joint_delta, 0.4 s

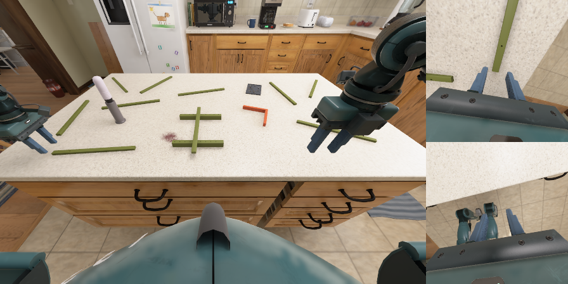R joints 121 67 -102 125 -70 97 58, 345 -265 179, 0 0 -100, 0 -100 0, 40. L joints 104 64 -120 49 -74 81 -104, 473 614 49, 0 0 -100, -100 -9 0, 40. Torso joints 258. Base. Head 0 45. Camera 111 0 429, 71 0 -71, 0 -100 0

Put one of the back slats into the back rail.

L497497501493501499496500 B500500500 E499500
